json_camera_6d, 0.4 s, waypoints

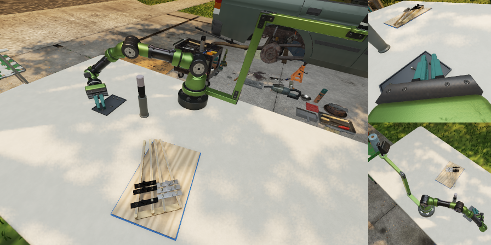R -409 -78 815, 40 86 -33, -88 27 -38, 13. Camera 562, 8 -72 -69
{"arm": {"position": [-0.409, -0.078, 0.815], "rotation": [0.240, -0.441, -0.865, -0.884, 0.269, -0.382], "gripper": 0.013}}

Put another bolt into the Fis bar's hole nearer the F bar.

{"arm": {"position": [-0.409, -0.078, 0.816], "rotation": [0.240, -0.439, -0.866, -0.884, 0.269, -0.382], "gripper": 0.000}}
